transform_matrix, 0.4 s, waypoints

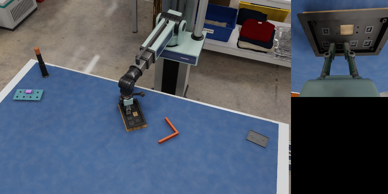R 591 -98 41, 0 -1 -100, 80 60 -1, 24. Base. Camera 1594 343 1390, -63 -21 -75, -33 95 1
matrix: -0.596 0.803 -0.003 0.591 0.803 0.596 -0.010 -0.098 -0.006 -0.009 -1.000 0.041; gripper: 0.024
base: 0.000 0.000 0.000

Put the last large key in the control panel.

matrix: -0.596 0.803 -0.003 0.591 0.803 0.596 -0.010 -0.098 -0.006 -0.008 -1.000 0.033; gripper: 0.016
